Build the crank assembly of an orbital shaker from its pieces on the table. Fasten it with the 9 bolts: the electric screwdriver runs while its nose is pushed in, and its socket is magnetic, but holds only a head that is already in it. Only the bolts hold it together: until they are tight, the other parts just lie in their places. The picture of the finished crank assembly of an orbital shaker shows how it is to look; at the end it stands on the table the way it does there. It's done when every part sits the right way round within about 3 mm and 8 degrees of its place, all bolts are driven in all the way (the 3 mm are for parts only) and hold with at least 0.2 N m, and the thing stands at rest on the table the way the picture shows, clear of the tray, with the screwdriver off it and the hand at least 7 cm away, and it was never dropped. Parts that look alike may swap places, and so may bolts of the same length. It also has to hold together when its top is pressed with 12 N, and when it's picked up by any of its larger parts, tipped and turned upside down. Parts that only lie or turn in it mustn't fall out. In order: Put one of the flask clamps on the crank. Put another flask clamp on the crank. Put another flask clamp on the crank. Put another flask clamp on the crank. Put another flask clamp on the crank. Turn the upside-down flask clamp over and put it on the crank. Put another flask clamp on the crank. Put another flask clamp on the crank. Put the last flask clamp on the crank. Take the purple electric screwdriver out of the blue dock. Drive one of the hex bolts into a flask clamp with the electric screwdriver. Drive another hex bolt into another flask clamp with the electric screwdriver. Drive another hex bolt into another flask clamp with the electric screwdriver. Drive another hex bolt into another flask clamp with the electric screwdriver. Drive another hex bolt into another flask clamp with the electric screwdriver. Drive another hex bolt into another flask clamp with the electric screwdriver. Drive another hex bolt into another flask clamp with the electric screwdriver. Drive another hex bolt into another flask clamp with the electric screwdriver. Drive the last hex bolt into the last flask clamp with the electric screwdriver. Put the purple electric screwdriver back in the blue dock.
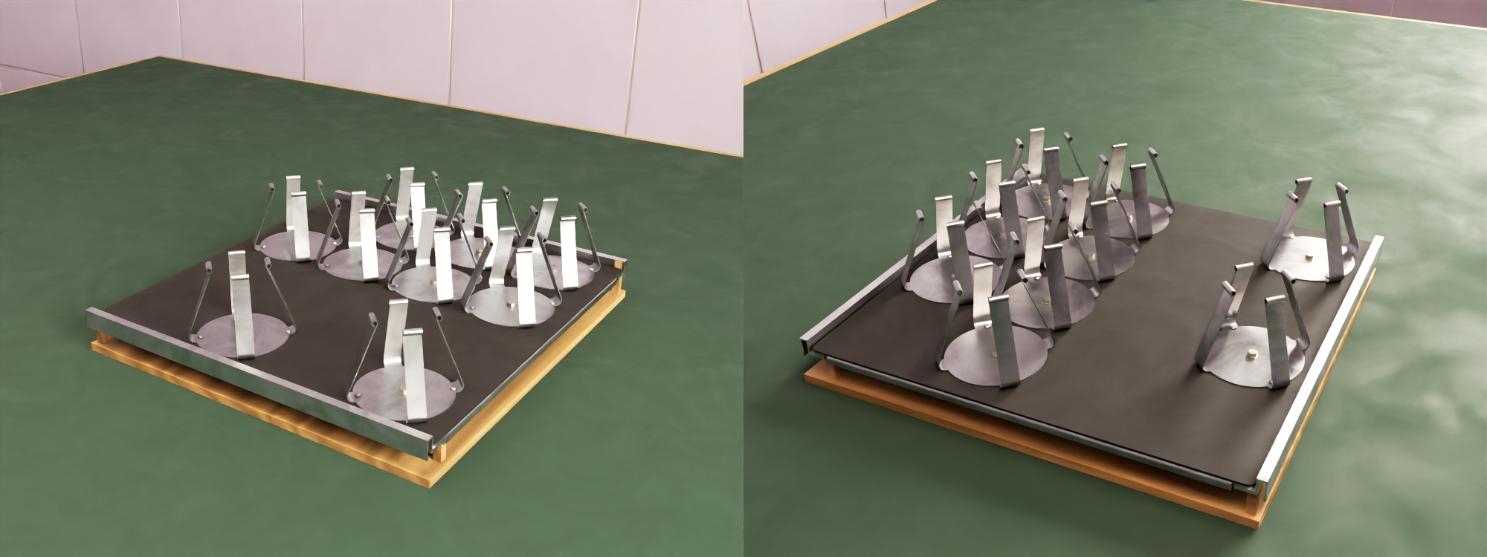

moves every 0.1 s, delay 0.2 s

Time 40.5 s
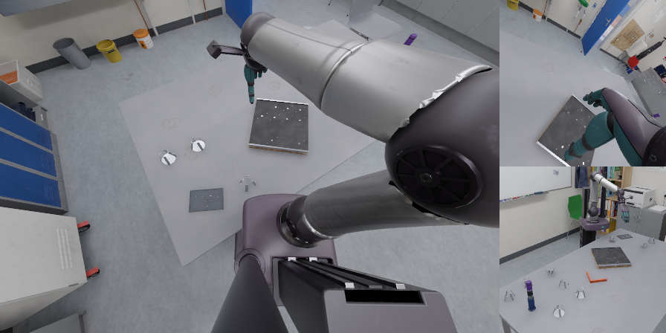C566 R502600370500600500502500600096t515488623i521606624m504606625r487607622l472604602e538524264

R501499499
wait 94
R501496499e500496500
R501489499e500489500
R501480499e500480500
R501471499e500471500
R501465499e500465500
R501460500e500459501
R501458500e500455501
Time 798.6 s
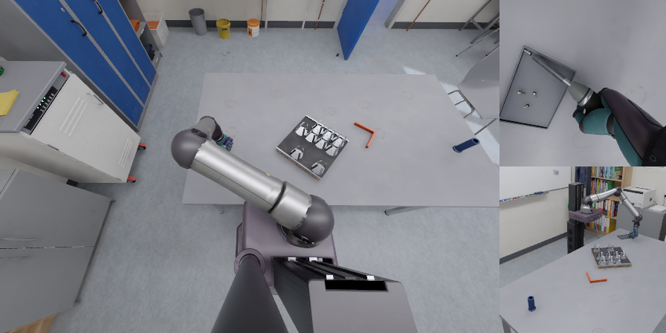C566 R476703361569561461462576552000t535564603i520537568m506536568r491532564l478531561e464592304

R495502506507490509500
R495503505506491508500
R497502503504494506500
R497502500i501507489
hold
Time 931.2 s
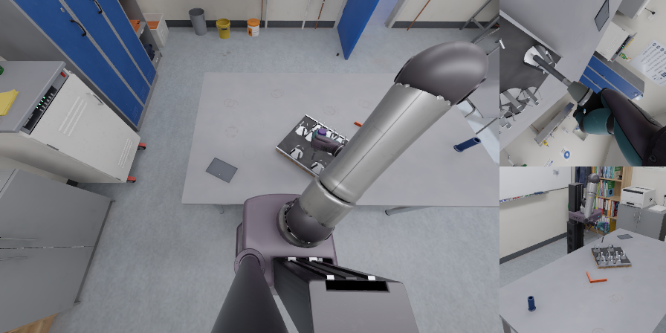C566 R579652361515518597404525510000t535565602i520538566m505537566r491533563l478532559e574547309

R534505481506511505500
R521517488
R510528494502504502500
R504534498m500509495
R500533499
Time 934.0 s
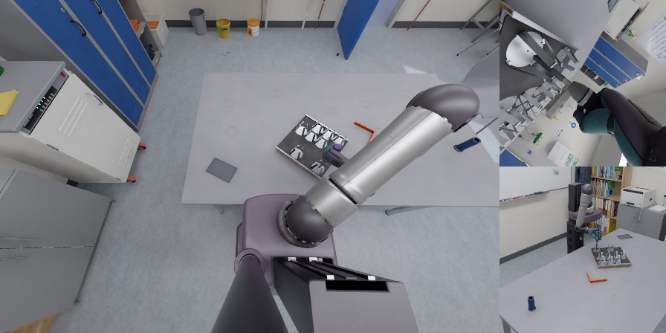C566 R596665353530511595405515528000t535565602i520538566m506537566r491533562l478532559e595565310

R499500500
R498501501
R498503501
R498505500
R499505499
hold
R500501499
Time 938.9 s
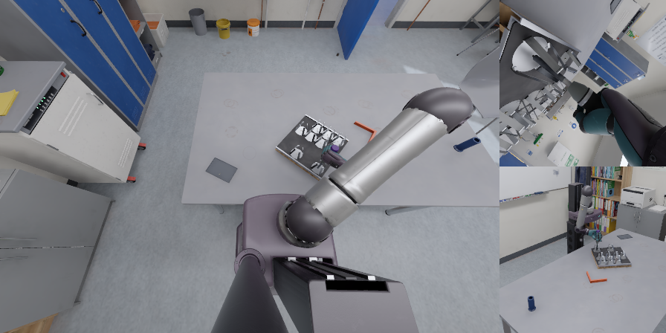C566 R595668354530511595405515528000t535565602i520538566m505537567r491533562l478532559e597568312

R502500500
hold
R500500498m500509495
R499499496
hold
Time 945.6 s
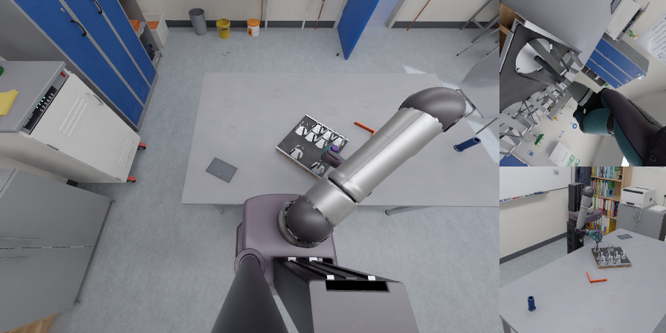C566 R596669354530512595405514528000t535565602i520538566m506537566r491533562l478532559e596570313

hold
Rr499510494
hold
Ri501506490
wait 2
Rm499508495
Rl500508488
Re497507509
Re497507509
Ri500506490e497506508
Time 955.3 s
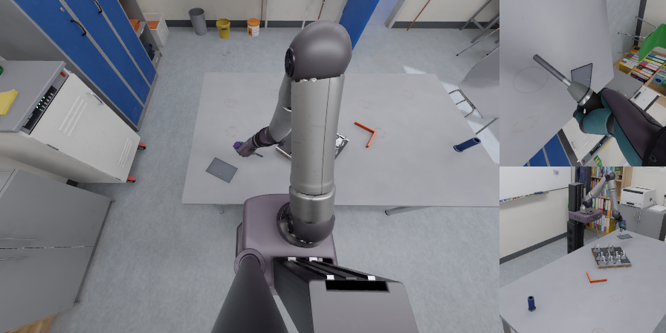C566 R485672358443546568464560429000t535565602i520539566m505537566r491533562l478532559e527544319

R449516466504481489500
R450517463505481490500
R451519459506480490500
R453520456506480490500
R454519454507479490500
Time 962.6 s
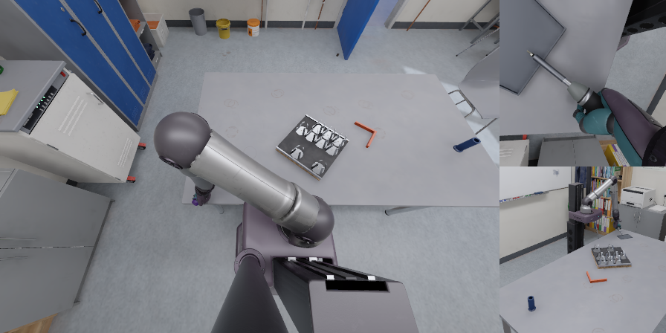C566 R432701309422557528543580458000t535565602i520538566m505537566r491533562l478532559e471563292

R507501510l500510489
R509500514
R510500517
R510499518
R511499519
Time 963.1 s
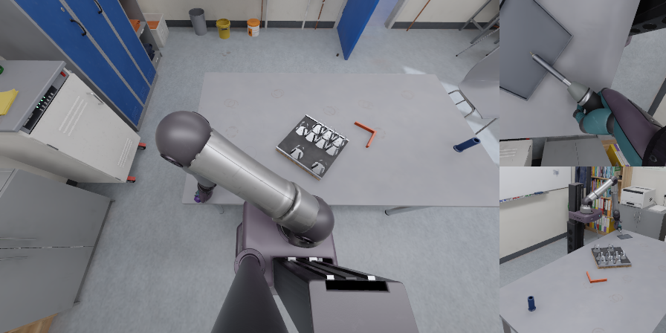C566 R434702313423556529543580458000t535565602i520538566m505537566r491533562l478532559e471564293

R512499519
R512499518
R511499516
R508499513
R506499509
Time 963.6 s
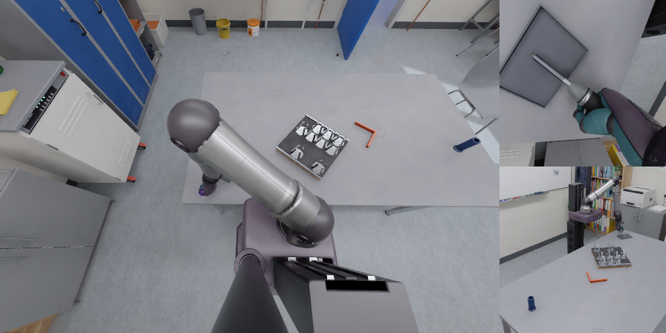C566 R438702321423556529543580458000t535565602i520538566m505537566r491533562l478532559e475564300

R505499505499500499500
R504500502499499498500
R502500500498498497500e507501509
R502501499496497494500
R502502498495496491500l500509488
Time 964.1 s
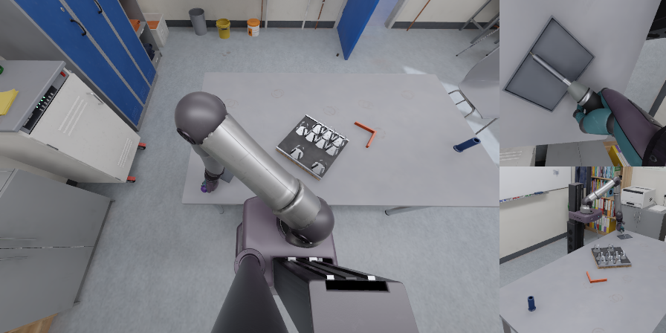C566 R440702324423557528544579458000t535565602i520538566m505537566r491533562l478532559e477563304

R503504497494495488500m500509495
R505505497493494486500
R506504496493494486500
R506503497494495489500
R504501499496497493500
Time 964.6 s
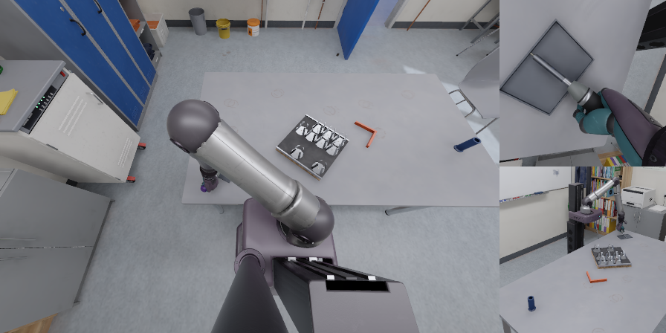C566 R441704323430569519556569455000t535565602i520538566m505537566r491533562l478532559e474564300

R503500500
hold
R502499500
Rr499510495
hold
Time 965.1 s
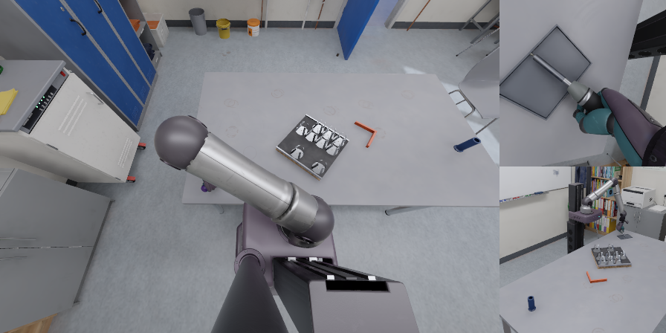C566 R442705322436575513564562455000t535565602i520538566m506537566r491533562l478532559e469567293

hold
hold
hold
hold
Ri500506491
hold
hold
hold
hold
Rl500510489
hold
hold
Rr499509494
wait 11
Ri501506491l499509489
hold
hold
hold
Ri500506491
hold
hold
hold
hold
Rl500510489
hold
hold
hold
hold
hold
hold
hold
R501497499r498509495
R499496498500500502500
R497493496502502506500
R495491495504505511500
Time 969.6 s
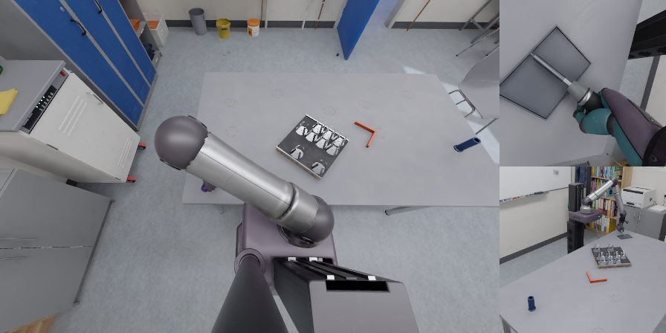C566 R442705322436575513564562454000t535565602i520538566m506537566r491533562l478532559e469567293

R496491494505505512500i500506491
R497491496505505510500
Rr499509494
hold
hold
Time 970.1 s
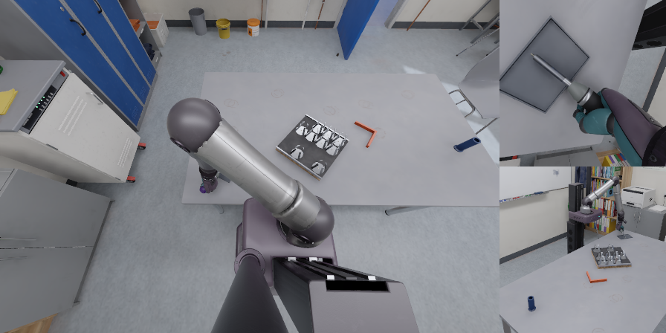C566 R440702321428566520553572455000t535565602i520539566m506537566r490533562l478532559e476562301

R501498498501500500500
hold
hold
R502499499
hold
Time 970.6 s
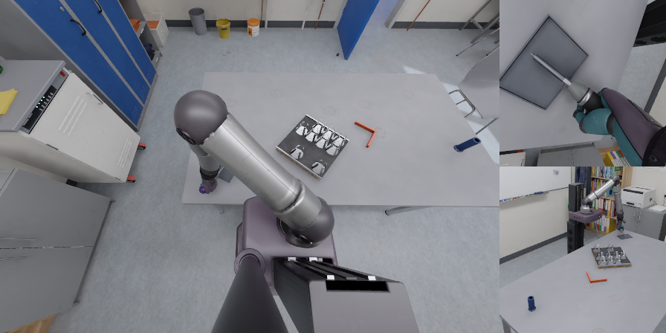C566 R439701321426564522551574456000t535565602i520539566m506537566r490533562l478532559e478561303

hold
Rr500509495
hold
hold
hold
Rr499509494
hold
hold
hold
hold
Rr498509494
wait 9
Rl499509488
hold
hold
hold
hold
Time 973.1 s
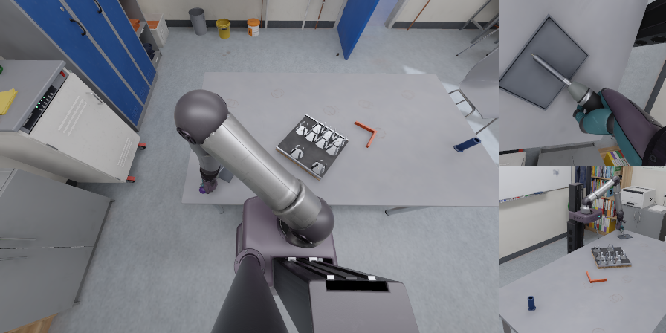C566 R439701321426564522551574456000t535565602i520539566m506537566r490533562l477532559e478561303

Rr499510495
Rl500510489
hold
hold
Rr499509494
hold
hold
hold
hold
hold
hold
Rm499509495
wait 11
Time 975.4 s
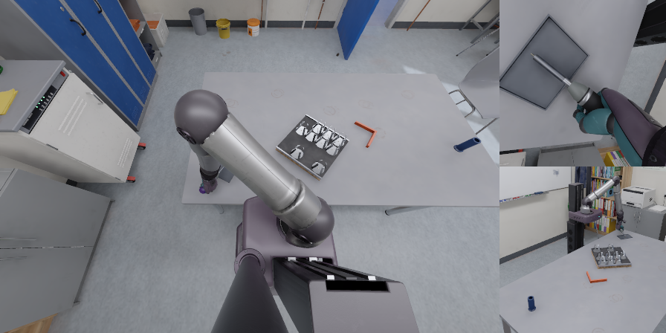C566 R439701321426564522551574456000t535565602i520539566m505537566r491533562l478532559e478561303

Rm500509495
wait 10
Ri499506490
hold
hold
hold
Ri500506490
hold
Rm500509495
hold
hold
hold
Ri501506490
hold
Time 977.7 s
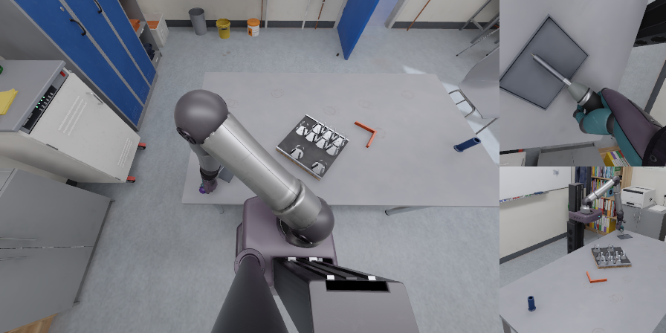C566 R439701321426564522551574456000t535565602i520539566m506537566r491533562l478532559e478561303

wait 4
R503493501500501500500
R505486503499503500500
R511478512497509501500
R519472522494516503500
R529471534492524505500
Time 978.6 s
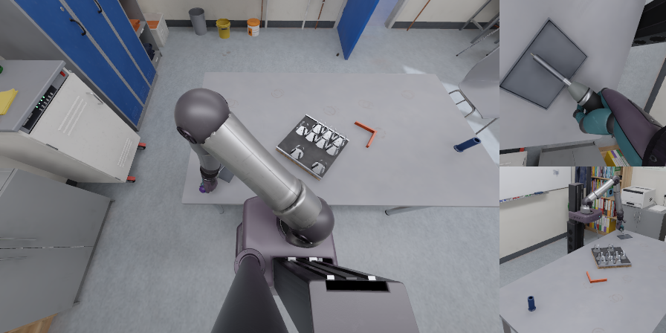C566 R440699322427564523550574454000t535565602i520539566m506537566r491533562l478532559e479560302

R537473542491529507500
R542476546491532509500
R544479546491532510500
R545480545492531510500i500506490
R545481545494530510500
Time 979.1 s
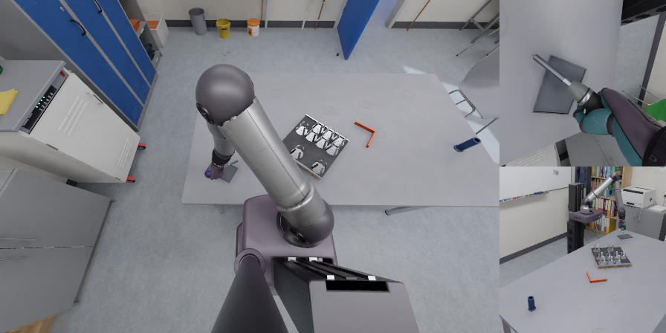C566 R453688337433561542523571433000t535565602i520539566m506537566r491533562l478532559e490553306

R546481544495529510500
R548482542496528510500
R549482540497527511500
R550482538498526511500
R552483537499526510500
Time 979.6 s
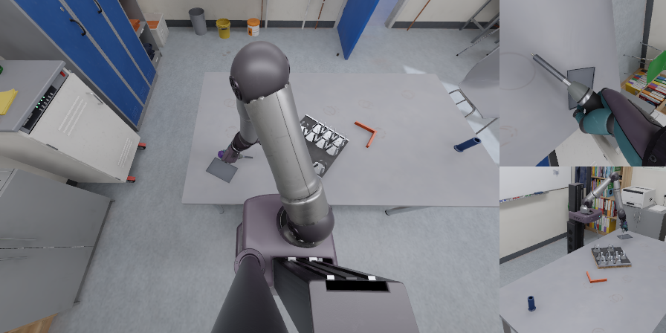C566 R472681356446556562482565426000t535565602i520539566m506537566r491533562l478532559e504549314

R554483536499526510500
R556484534500526510500
R557484532501526511500
R557484530502525511500
R558483528502526510500
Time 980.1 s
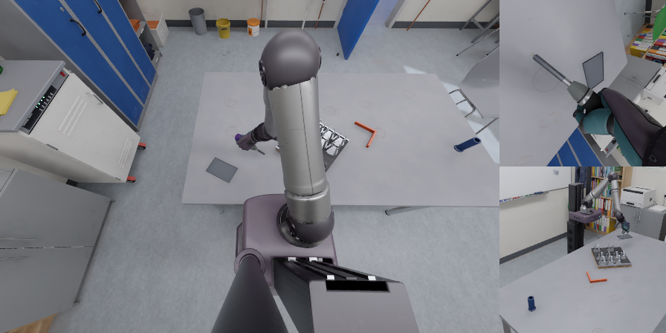C566 R493674372464550579447559438000t535565602i520539566m506537566r491533562l478532559e517547319

R559483526503526510500
R560483524504526510500
R561483522505526509500
R561483521505526509500
R560484519506526509500
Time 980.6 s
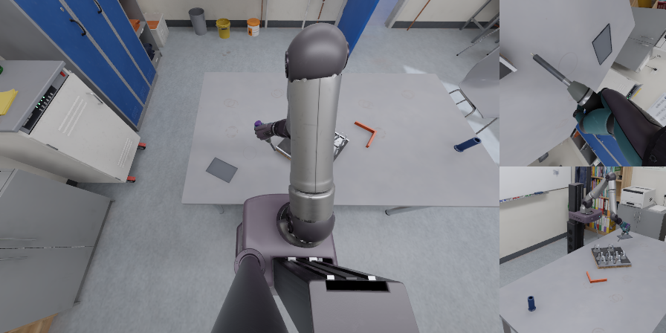C566 R518668383488543589421551465000t535565602i520539566m506537566r491533562l478532559e528546321

R560484517507526508500
R560485515508526508500
R561484514508527507500
R562485512509527507500i499506491
R563484511509528506500
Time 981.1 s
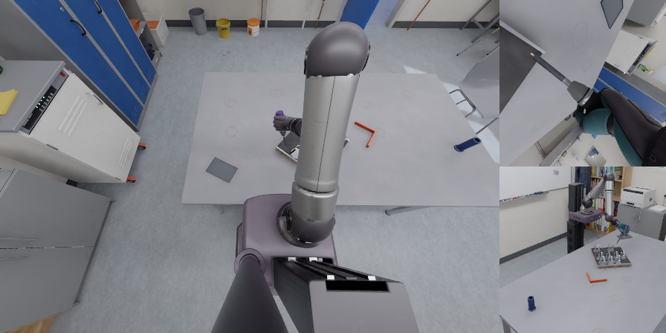C566 R543661391517535592409542501000t535565602i520539566m506537566r491533562l478532559e536546322

R564485508510528505500
R564486507511529505500
R563487505511530504500
R562486504512531503500i500506491
R561486502513532502500
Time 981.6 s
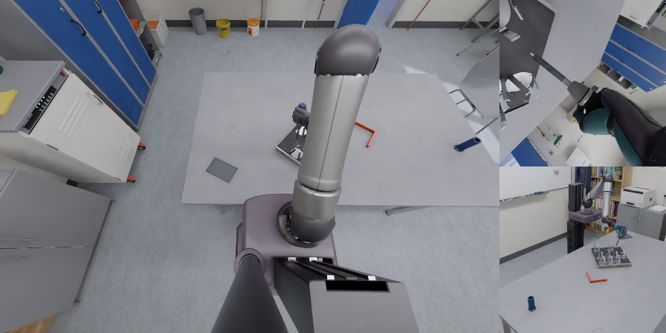C566 R570655395549525583414531541000t535565602i520539566m506537566r491533562l478532559e542548323

R560486500514532501500
R556490498513531500500
R549496497511528500500
R534508497508520499500i501506491
R519521498505513500500
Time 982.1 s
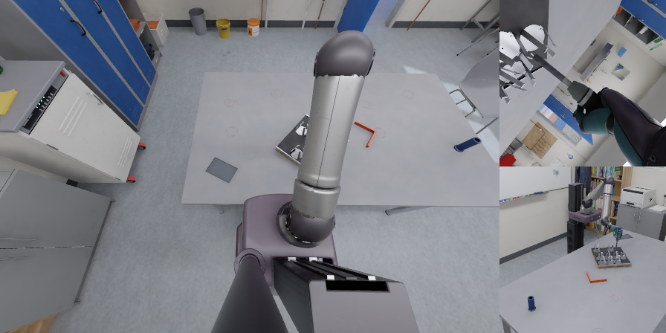C566 R596650395580513558440519578000t535565602i520539566m506537566r491533562l478532559e544552327

R508530499
R502534500
R501530500
R500523500
R500513499
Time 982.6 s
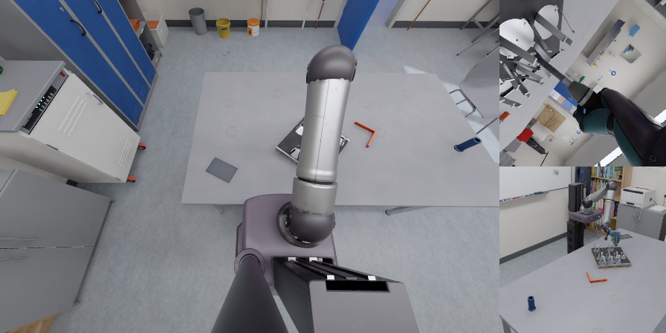C566 R603660394588509546453514587000t535565602i520539566m506537566r491533562l478532559e544563336

R500506499
hold
hold
hold
hold
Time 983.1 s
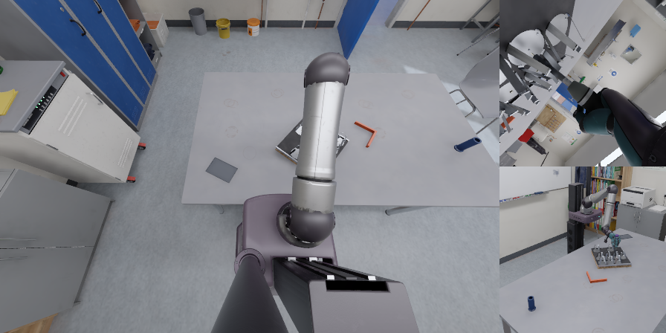C566 R603664394588509546453514587000t535565602i520539566m506537566r491533562l478532559e545568339

hold
hold
R500499499500500501500m499509495
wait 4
Ri500506491
hold
hold
hold
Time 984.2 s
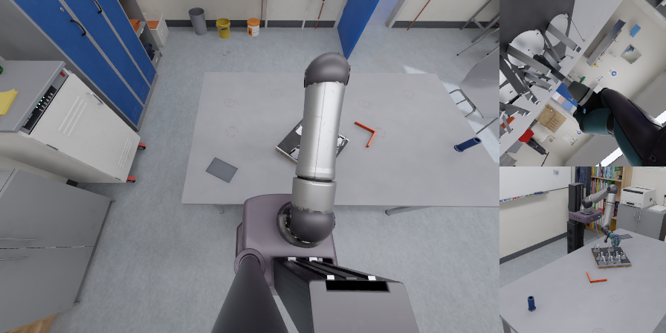C566 R603664394588510546453514587000t535565602i520539566m505537566r491533562l478532559e545568339

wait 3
R499501499m500509495
R499502499
R499503499
R500503499
R501503499
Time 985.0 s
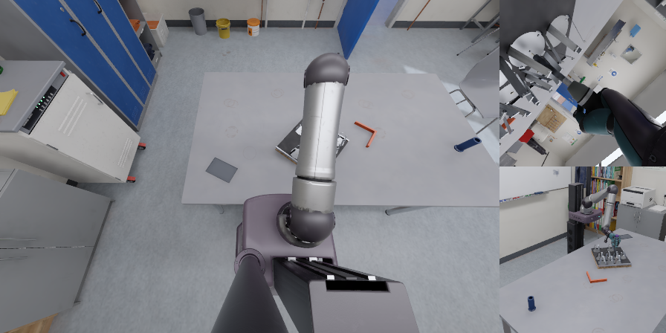C566 R603665394588510546453514587000t535565602i520539566m505537566r491533562l478532559e545569340

hold
hold
R501500499
R502500499
hold
R501500500
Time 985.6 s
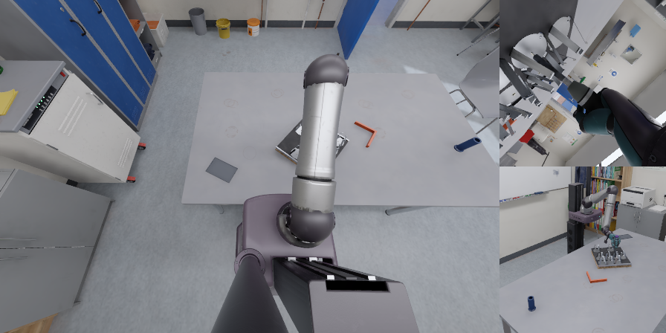C566 R603666394588510546453514587000t535565602i520539566m505537566r491533562l478532559e545570340

hold
R499500500
R499500500500500500500
R499500499
R499500498
R500500497
hold
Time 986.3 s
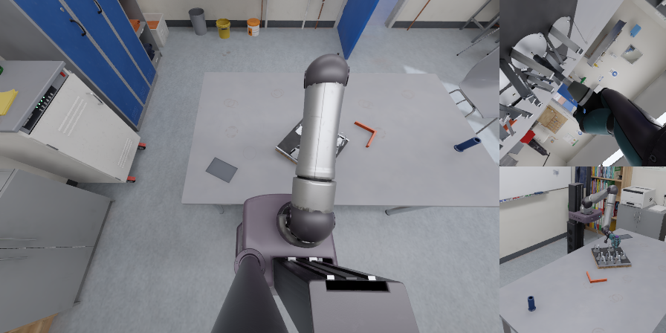C566 R603666395588511546453514587000t535565602i520539566m505537566r491533562l478532559e546570340

R500501498
hold
hold
hold
hold
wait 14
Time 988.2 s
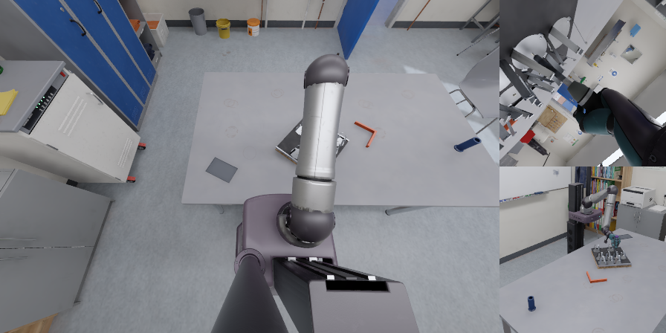C566 R603666394588511546453513587000t535565602i520539566m505537566r491533562l478532559e546570340

R500500499
R500498499
R500497499r498509494e502498499
hold
R500498500
hold
Rr499509494
hold
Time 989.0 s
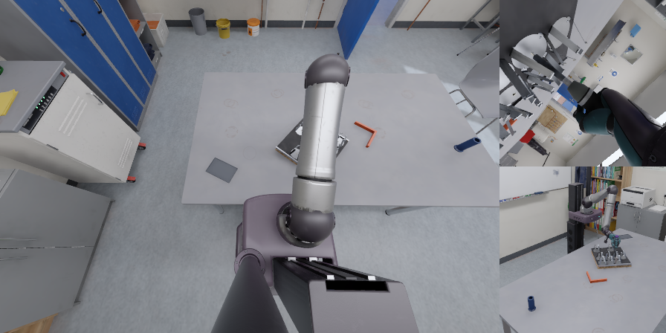C566 R603666394588510546453514587000t535565602i520539566m505537566r490533562l478532559e546570340

R499499499
R500499498
R501500498
hold
R502500499
R502500500r499509494
hold
R500499501
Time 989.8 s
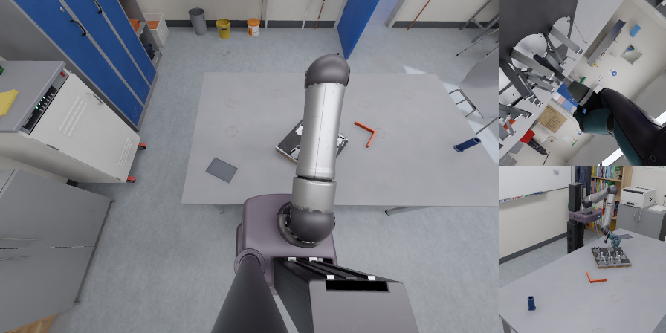C566 R603666394588510546453514587000t535565602i520539566m505537566r490533562l478532559e546570340

hold
R499499500
R498499498
hold
R499499498
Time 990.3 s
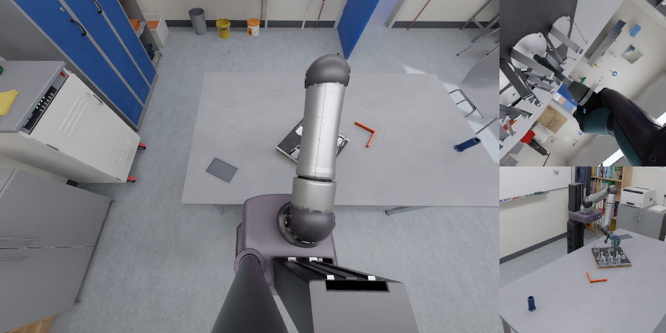C566 R603667395588511546453514587000t535565602i520539566m505537566r491533562l478532559e546570340

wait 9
Rm500508495
hold
hold
hold
hold
hold
hold
hold
R500500499
R500502499
R500503499
R501503499
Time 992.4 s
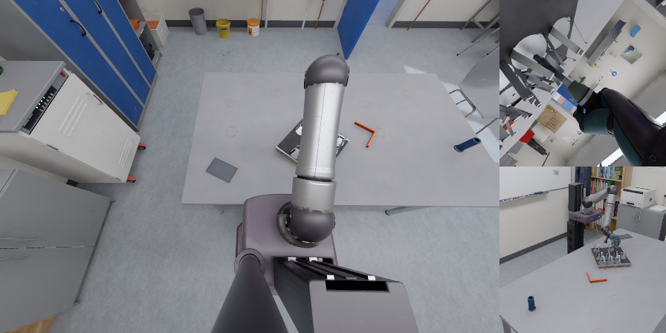C566 R603667394588510546453514587000t535565602i520539566m506537566r491533562l478532559e546570340

R500502500r500509494
R499502500
Rm500509495
hold
R500500499
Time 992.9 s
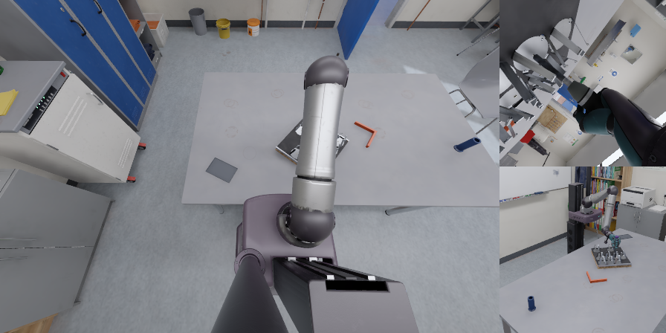C566 R603668395588510546453514587000t535565602i520539566m506537566r491533562l478532559e546571341

R502500499r499509494
R503500498
hold
R500500498r498509495
R498500498
R497500498
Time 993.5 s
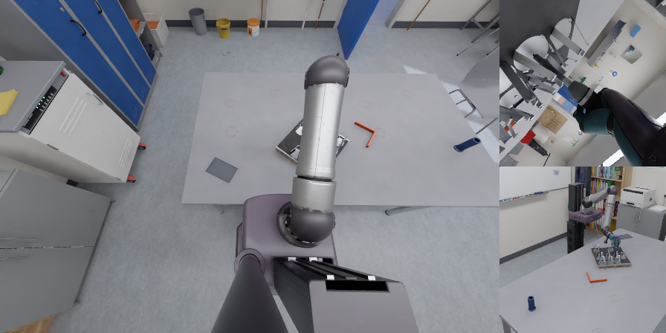C566 R603668395588511546453514587000t535565602i520539566m506537566r491533562l478532559e546571341

hold
R499500499m499509495r499509494
R501500501
R502500502
hold
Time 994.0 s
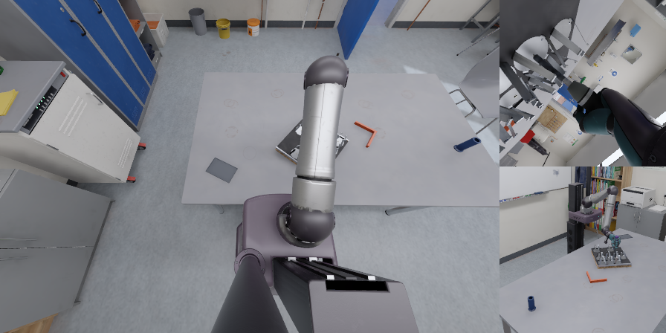C566 R603668394588510546453513587000t535565602i520539566m505537566r491533562l478532559e546571341

R501499500
R500499499
hold
hold
R500499499
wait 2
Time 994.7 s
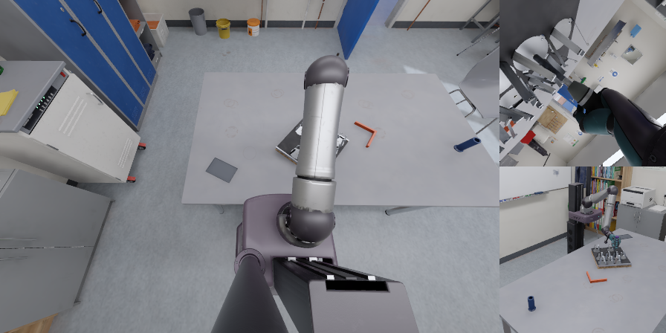C566 R603668395588511546453514587000t535565602i520539566m505537566r491533562l478532559e546571341

hold
hold
hold
Re459516509
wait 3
Rm500509495
hold
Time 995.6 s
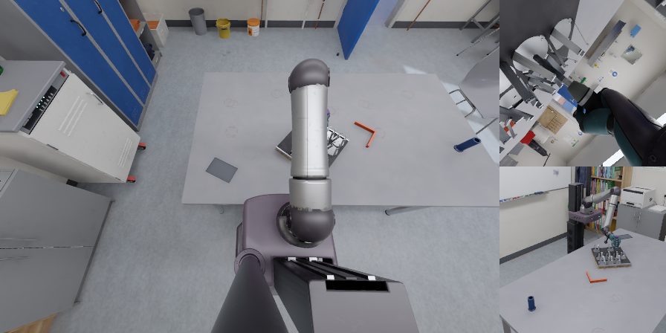C566 R603668395588511546453514587000t535565602i520539566m505537566r491533562l478532559e537574343

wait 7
R500500499
R500502498
R500504498
R501506498
hold
R501502499
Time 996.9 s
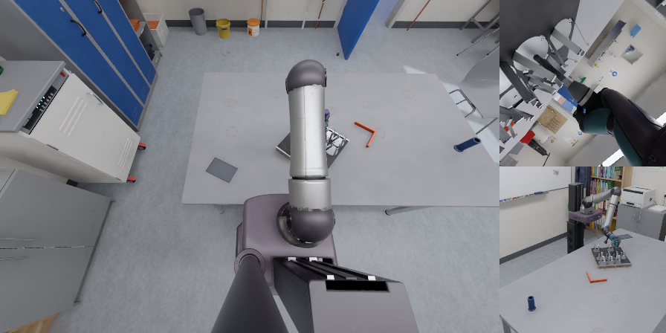C566 R603668395588511546453514587000t535565602i520539566m505537566r491533562l478532559e536575343

hold
R501502499
hold
hold
hold
